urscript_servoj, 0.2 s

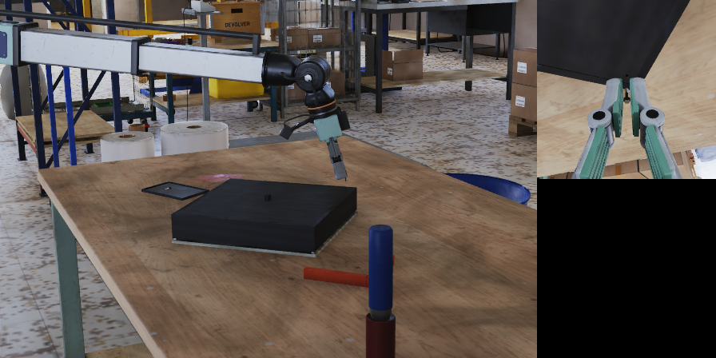R joints 38 85 270 270 4 -71 -16, 885 -641 103, 24 -9 -97, 40 92 1, 6. Torso joints 685. Base. Camera -26 -2357 583, 38 89 -25, 92 -40 -2
servoj([0.6702, 1.4782, 0.270, 0.270, 0.0755, -1.2320, -0.2744])
rq_move(239)
set_torso([0.685])
set_base([0.000, 0.000, 0.0000])

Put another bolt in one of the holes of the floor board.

servoj([0.6667, 1.4699, 0.271, 0.271, 0.0717, -1.2227, -0.2587])
rq_move(254)
